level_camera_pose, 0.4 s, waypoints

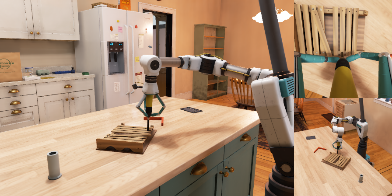R 5 346 1135, -6 99 10, 68 -3 73, 20, tips 0 -17 166, 15 7 166, -14 7 165. Base. Camera 446, 0 20 98, 100 1 0
R501586534494599510568497573020t500500500i500500500m500500500 B500500500

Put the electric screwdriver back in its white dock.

R503587531484595526569492572005t500522485i475482478m519489486
